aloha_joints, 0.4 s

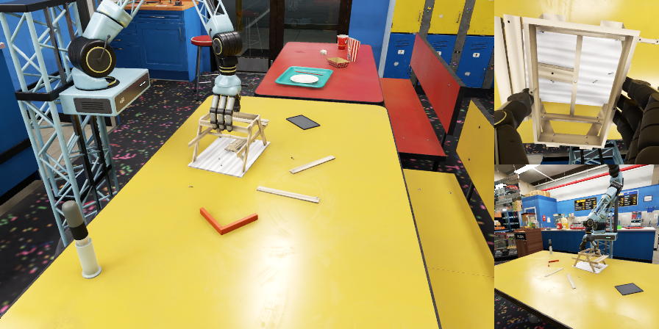R joints -48 39 -57 127 52 42 57, 564 19 162, -1 1 -100, -21 -98 0, 122, tips 0 -77 176, 30 70 178, 0 68 178, -30 68 178. Torso joints 509. Base. Camera 826 -1326 729, -12 86 -49, 99 14 -1
[-0.845, 0.680, -0.992, 2.215, 0.904, 0.740, 0.996, 0.80, 0.000, -0.077, 0.176, 0.030, 0.070, 0.178, 0.000, 0.068, 0.178, -0.030, 0.068, 0.178, 0.509, 0.000, 0.000, 0.000]

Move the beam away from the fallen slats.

[-0.842, 0.680, -0.987, 2.216, 0.909, 0.737, 0.992, 0.79, 0.000, -0.078, 0.176, 0.030, 0.071, 0.178, 0.000, 0.069, 0.178, -0.030, 0.069, 0.178, 0.510, 0.000, 0.000, 0.000]
